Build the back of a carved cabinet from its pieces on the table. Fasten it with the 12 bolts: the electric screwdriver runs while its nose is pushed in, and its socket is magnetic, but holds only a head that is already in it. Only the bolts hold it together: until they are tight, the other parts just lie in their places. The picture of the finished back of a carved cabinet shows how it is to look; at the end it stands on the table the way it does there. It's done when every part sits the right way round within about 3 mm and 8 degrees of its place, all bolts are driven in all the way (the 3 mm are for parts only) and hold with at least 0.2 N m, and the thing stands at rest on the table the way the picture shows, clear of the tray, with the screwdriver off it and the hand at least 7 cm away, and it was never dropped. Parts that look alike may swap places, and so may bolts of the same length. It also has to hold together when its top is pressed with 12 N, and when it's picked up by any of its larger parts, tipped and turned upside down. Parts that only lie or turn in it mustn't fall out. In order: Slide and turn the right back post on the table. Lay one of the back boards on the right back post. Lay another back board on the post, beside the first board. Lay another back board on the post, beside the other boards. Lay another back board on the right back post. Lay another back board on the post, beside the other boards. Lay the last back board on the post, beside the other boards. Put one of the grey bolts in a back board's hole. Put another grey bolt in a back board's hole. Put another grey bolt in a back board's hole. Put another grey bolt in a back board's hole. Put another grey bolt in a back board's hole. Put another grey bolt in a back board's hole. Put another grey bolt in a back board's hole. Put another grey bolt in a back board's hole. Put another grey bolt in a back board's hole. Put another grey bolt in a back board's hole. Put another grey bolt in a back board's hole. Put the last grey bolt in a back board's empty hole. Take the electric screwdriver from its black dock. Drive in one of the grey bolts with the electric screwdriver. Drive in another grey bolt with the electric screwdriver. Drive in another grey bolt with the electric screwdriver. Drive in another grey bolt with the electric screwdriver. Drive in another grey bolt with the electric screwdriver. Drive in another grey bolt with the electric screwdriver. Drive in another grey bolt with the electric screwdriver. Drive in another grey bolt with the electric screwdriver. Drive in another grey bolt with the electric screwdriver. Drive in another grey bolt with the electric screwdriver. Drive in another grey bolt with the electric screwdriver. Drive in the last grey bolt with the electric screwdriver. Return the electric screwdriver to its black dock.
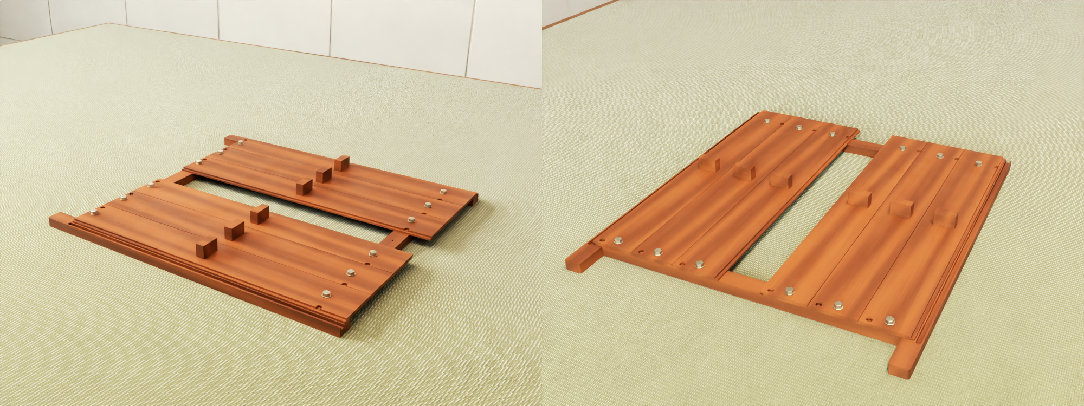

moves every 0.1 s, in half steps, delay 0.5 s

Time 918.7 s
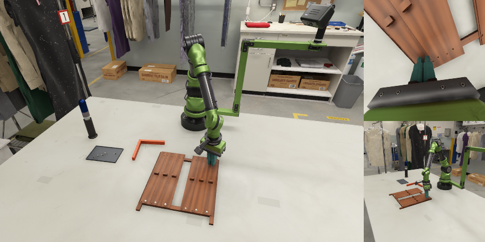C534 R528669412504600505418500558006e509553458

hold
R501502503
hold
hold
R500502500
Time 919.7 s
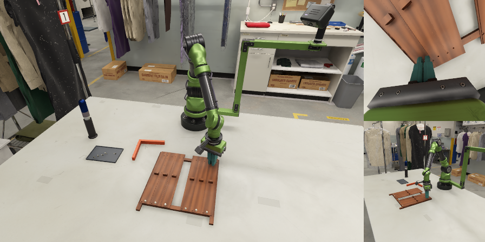C534 R528669413503600505418500558006e509553458

hold
hold
hold
hold
R500500500500500500518
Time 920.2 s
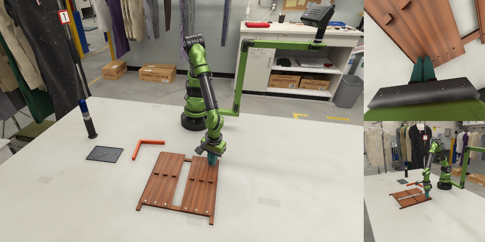C534 R528669413503600505418500558006e509553457

hold
hold
hold
hold
hold
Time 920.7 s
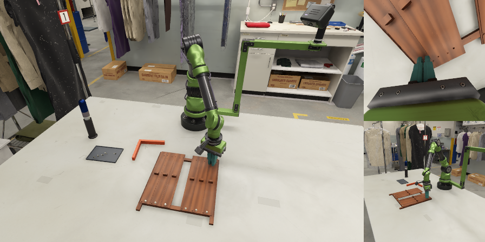C534 R528669413503600505418500558006e507553457

hold
hold
hold
hold
hold
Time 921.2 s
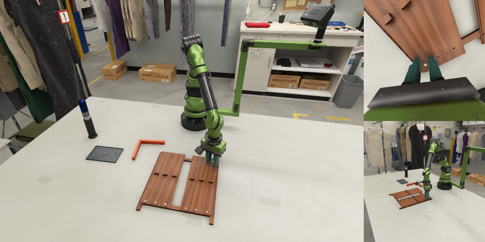C534 R528669413503600505418500558024e507553457

hold
hold
hold
hold
hold
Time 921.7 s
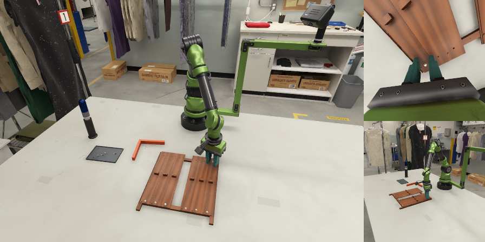C534 R528669413503600505418500558024e507553457

hold
hold
hold
hold
hold
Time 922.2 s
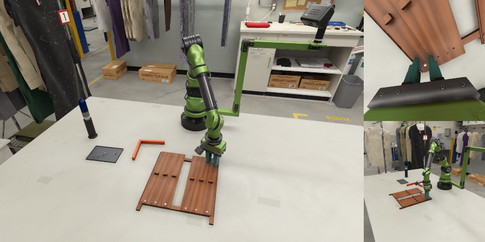C534 R528669413503600505418500558024e507553457

hold
hold
hold
hold
hold
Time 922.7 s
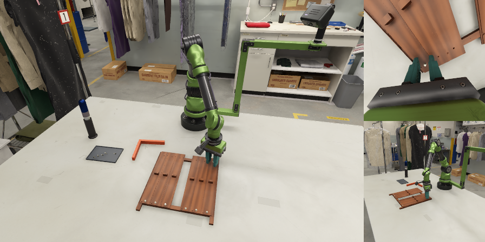C534 R528669413503600505418500558024e507553457

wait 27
R500496500
R498478499500502500500
R491464497500512500500
R470462490497534501500
R452472486497556503500
R440484484496570505500
R438494485496576505500
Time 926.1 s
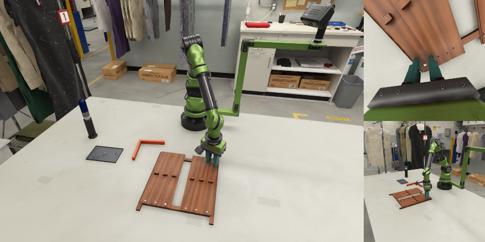C534 R528669413503600505419500558024e507553457

R435500486498578506500
R435500486500578506500
R436500489500576506500
R435498492500576506500
R433498498500578506500
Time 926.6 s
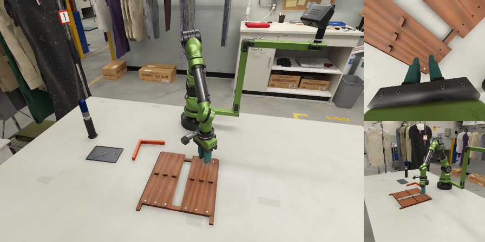C534 R517661410502600501451500587024e507550464

R434498501502578505500
R436500501502578505500
R435500503502578505500
R437498504502576505500
R437498506505576504500
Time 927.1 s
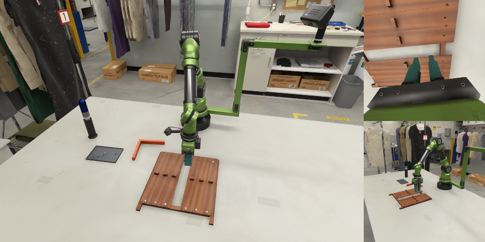C534 R500661407498600500520500598024e506550463

R436498508505576504500
R435500511506578502500
R435500511506578502500
R434500513506578502500
R433500515506576500500
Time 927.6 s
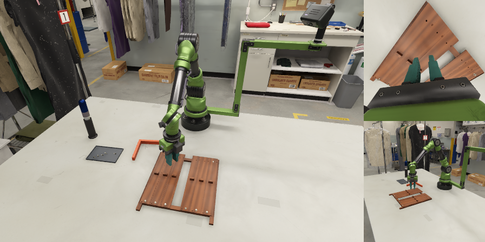C534 R483661408496600505580500560024e504552461

R432500519504576499500
R431498521504576499500
R433498523505576498500
R433502523505576498500
R430502525503578497500
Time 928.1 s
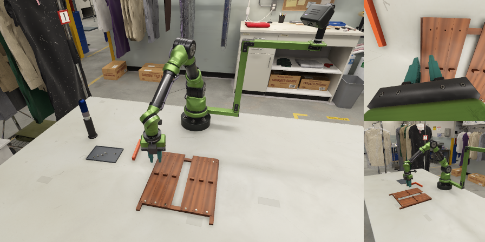C534 R465660411501599512600500492024e500555456

R427500528504578495500
R428500530504576495500
R431502533501576496500
R433502536501576496500e463522502
R432500538499574496500
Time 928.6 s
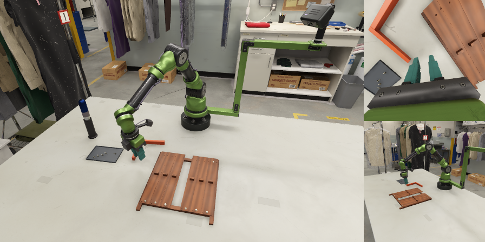C534 R447660417512599512570500429024e491561452

R437502535499570496500
R447514532499558496500
R459526526499544497500
R477530517498526499500
R491528508500510500500
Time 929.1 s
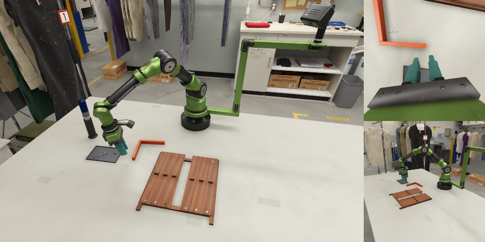C534 R429661425522598501506500400024e480567452

R497516501
hold
hold
hold
hold
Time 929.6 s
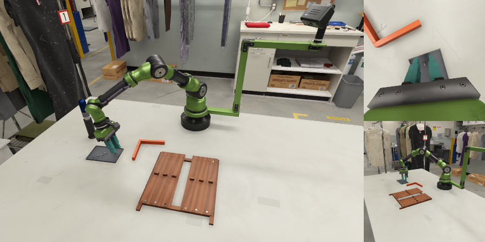C534 R418666432523597491466499406024e471573453

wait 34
R502504501500502500487
R501512503500506500500
R501516504500506500500
R499514502
R500512500
R500510500
R500510500
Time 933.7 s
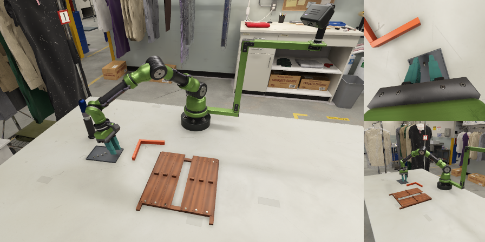C534 R418667432523597491465499406024e471574453

R500508500
R500506500500500500489
hold
hold
hold
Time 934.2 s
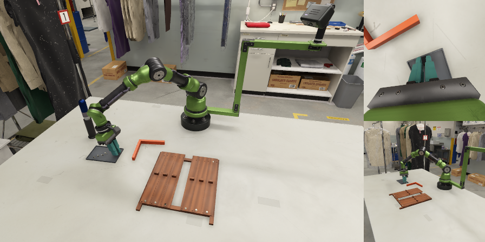C534 R418671433523597490463499407011e470575452

hold
hold
hold
hold
hold
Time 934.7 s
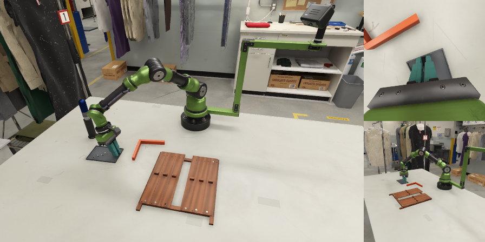C534 R418671433523597490463499407006e470576452

hold
hold
Re492496512
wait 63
R503490499
R505472498
R524456487500498500500
R551450473500496500500
R576462465500494500500
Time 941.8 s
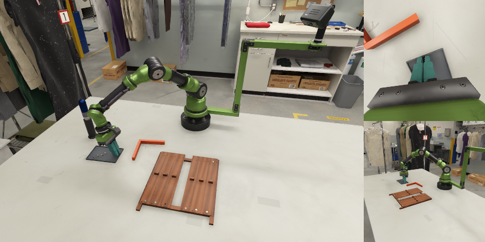C534 R418671433523597490463499407006e469575454

R591482462501492498500
R600496461501490498500
R602500461500490500500
R603500464500492500500
R605500466500492500500
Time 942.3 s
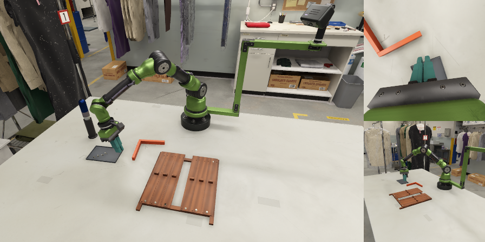C534 R425662429523597490465499406006e475569454

R603500470501490498500
R605498471501488498500
R605498473500490500500
R604498474500490500500
R603500476500488500500
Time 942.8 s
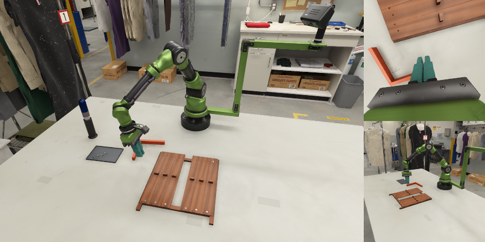C534 R452662419523597492472499404006e491560454

R603500476500488500500
R607500478501488498500
R607498478501488498500
R606500480500490500500
R601502482500490500500
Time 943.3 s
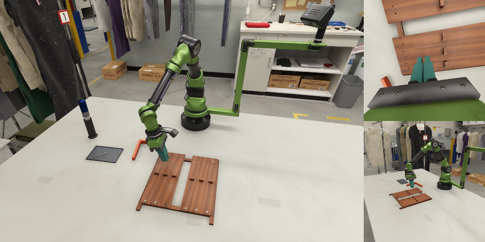C534 R480661411524597495482499402006e504554457

R586512485498490499500
R565524489
R540532495501496498500
R517532500
R504524499
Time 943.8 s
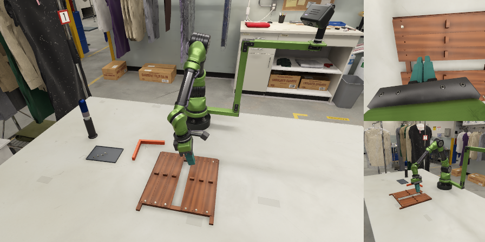C534 R508661406524597498492500400006e515552459

R502514501
R500508500
R497506501
hold
R497504501
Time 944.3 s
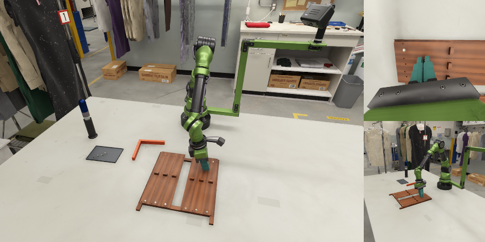C534 R521668404525597499497500400006e520554455

hold
hold
hold
hold
hold
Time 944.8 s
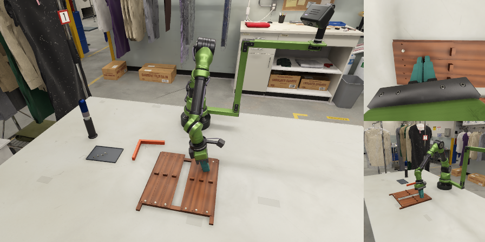C534 R521669404526597499497499400006e520555454

hold
hold
hold
R497504501499500502514
R497504501499500502505
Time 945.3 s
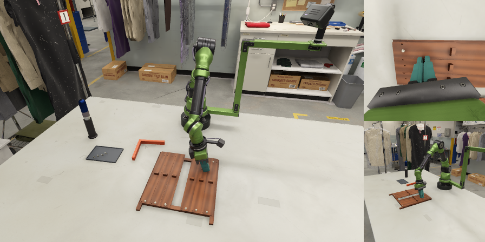C534 R521669404526597499497499400006e520555454

hold
hold
R501504504502500507500
R501506503502500520500
R501508498501500528500
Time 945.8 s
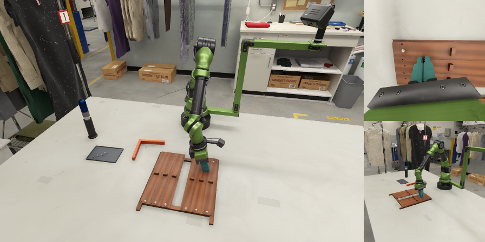C534 R521669404525597498497499400007e520555454

R501508498500500530500
R500508500500500523489
hold
hold
hold
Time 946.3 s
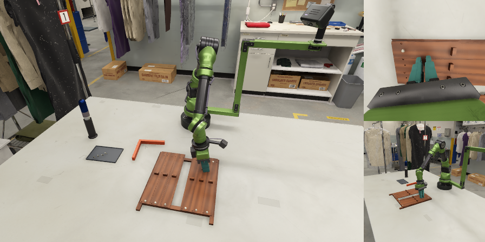C534 R521670404516599499497499400011e523555455

hold
hold
hold
hold
hold
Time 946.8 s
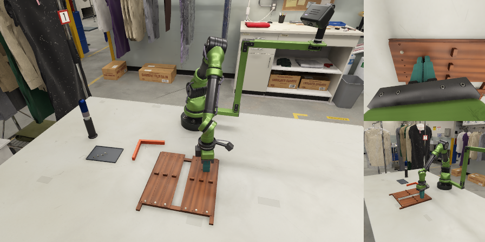C534 R521670404503600499497499400006e530555456

hold
hold
hold
hold
hold
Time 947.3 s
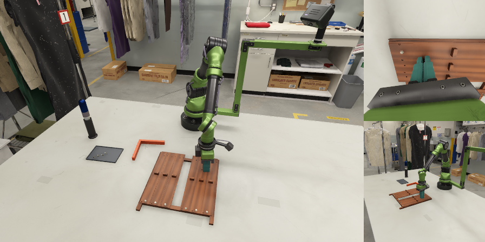C534 R521670404503600499497499400006e530555456

hold
hold
hold
hold
hold
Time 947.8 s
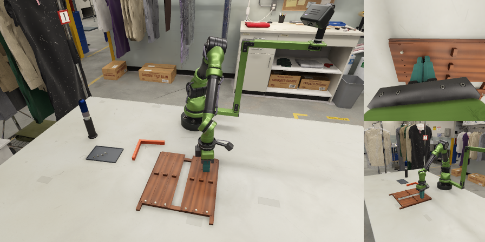C534 R521670404503600499497499400006e530555456

hold
R503494503500500494500
R506482508500500483500
R506472519499500466500
R509472535499500447500
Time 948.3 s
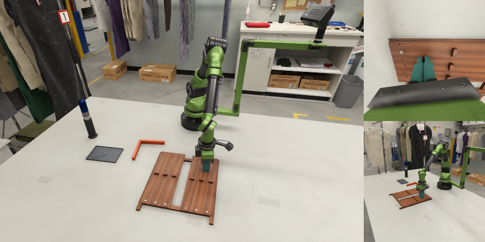C534 R521670404503600499497499400006e530555456

R510478544497500434500
R512484546498500425500
R507486547498500425500
R503486546498500427500
R502488539495500435500
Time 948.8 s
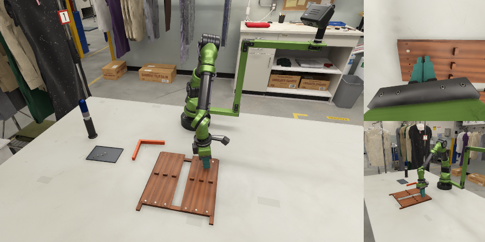C534 R522666407520598499497500400006e524553458

R500494532495500446500
R498502525498498461500
R499508516500498475500
R499508508500500487500
hold
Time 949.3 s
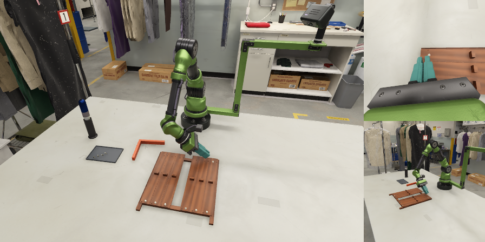C534 R523662419575566497496500400006e502556455

hold
hold
hold
hold
hold
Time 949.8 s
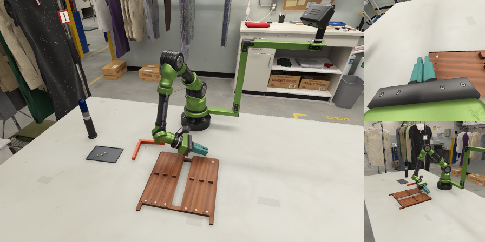C534 R523663424590543497497499400006e487565449

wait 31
R501502498
R498504482
R495508466
R495508466
R496510473
R499508485
R499506496
R500506500
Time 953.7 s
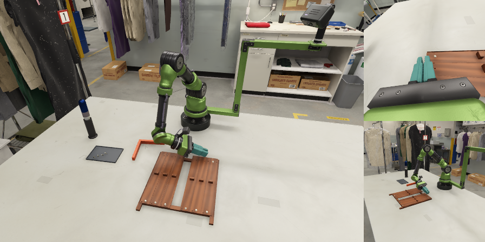C534 R523664422590544497497499400006e487566448

hold
R500504500
hold
hold
hold
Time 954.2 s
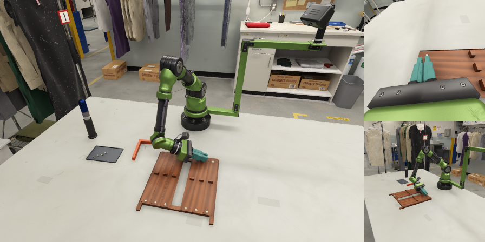C534 R522666417590543497497499400006e487569445

hold
hold
hold
hold
hold
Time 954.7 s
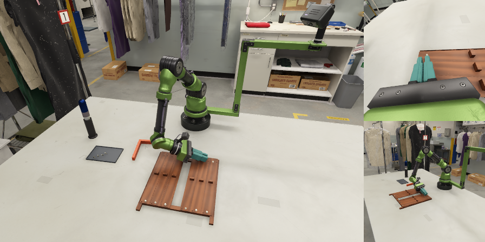C534 R522666417590543497496500400006e487569445

hold
hold
R500502500
R500500500
R502498501
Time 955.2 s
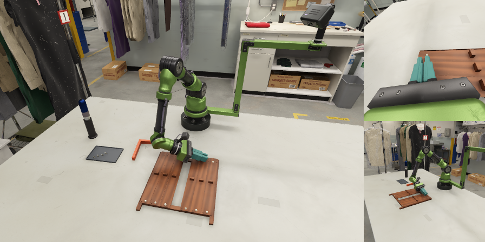C534 R522666417590543497496500400006e487569445

R504498499
R504500499
R502504501
hold
R502502501
hold
R503502499
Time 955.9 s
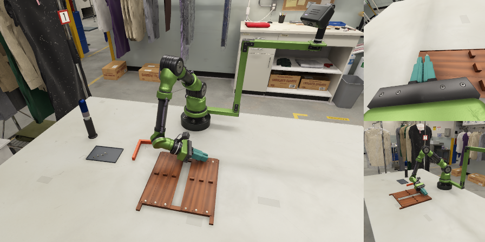C534 R523665417590544497496499400006e487569445

hold
R500502500
hold
hold
hold
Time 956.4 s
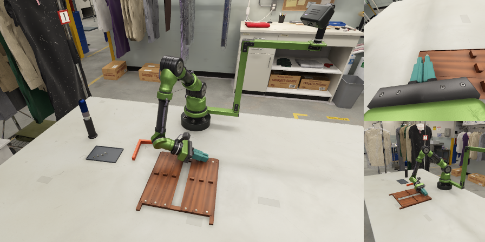C534 R523666417590544497497499400006e487569445

hold
Re487502506
hold
hold
hold
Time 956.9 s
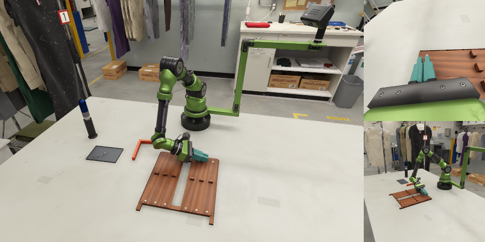C534 R523666417590543497497499400006e487569445

hold
hold
R500502500500500500518
hold
hold
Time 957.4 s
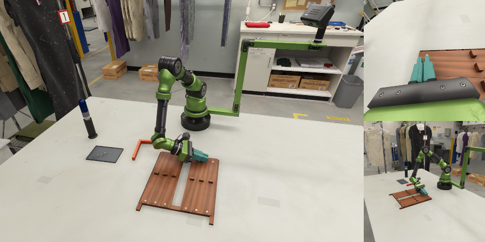C534 R523666417590543497497499400006e485570446

hold
hold
hold
hold
hold
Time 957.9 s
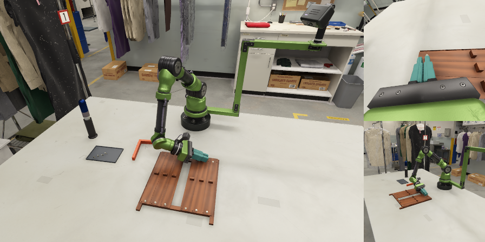C534 R523666417590543497497500400006e485570446

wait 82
R500496500
R501482498499498502500
R497468497499494508500
R485464488499486527500
R471470479498476548500
R459484473494466559500
R448498472491460563500
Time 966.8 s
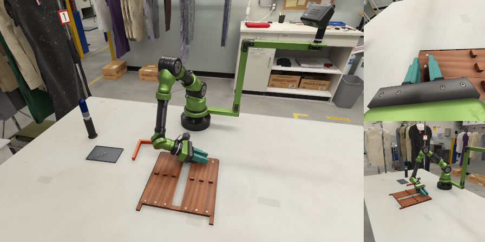C534 R523666417590543497497499400024e485570446

R441504469487456561500
R430506470482454557500
R417506471478450552500
R405504476474444544500
R395504481475440536500
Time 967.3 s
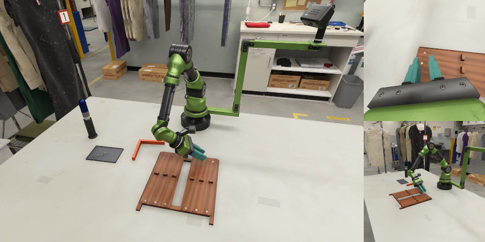C534 R517659413572569509514499401024e497559452

R389506485478440528500
R387506491481442517500
R387504497486444510500
R387502501492446506500
R391502505497448503500
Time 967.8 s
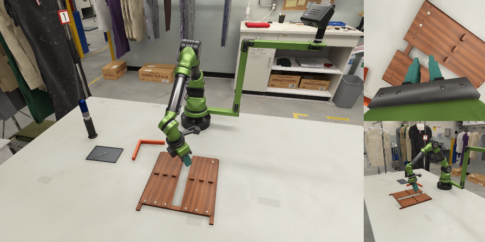C534 R497660406524596515556499417024e506556453

R391500509499450502500
R392498513502450501500
R391500522504450499500
R393500527506452500500
R395500529508452501500
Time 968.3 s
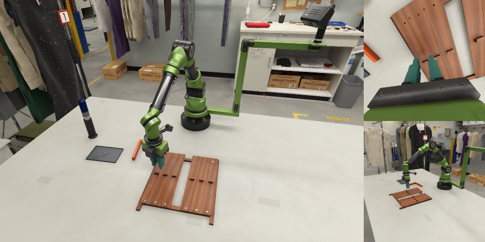C534 R467661403503600506590500457024e497557454

R396502532510452501500
R398502539509452503500
R400500546508452503500
R401498548505452504500
R401500548505454504500
